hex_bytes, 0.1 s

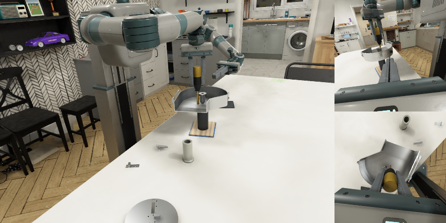R 112 311 976, 1 100 1, -99 1 10, 36. L 238 362 1215, -68 15 -72, -73 0 68, 2. Base. Camera 563, -3 42 91, 100 8 0

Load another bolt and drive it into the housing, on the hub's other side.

800800800800800800FF9800800800800800800FFF800800800
